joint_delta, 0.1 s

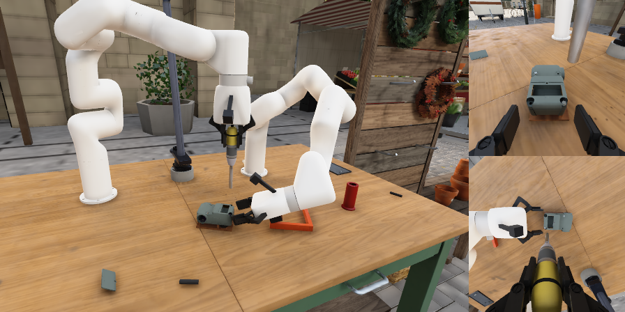R joints 32 7 19 100 -2 73 81, 394 62 280, -1 1 -100, -50 -87 0, 31. L joints -38 52 49 117 27 60 -133, 430 80 53, -49 -79 -37, -85 53 0, 78. Camera 1054 -230 480, -86 39 -33, 41 91 3

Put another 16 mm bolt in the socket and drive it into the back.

R500500500499500501500469 L478464492489497546544496
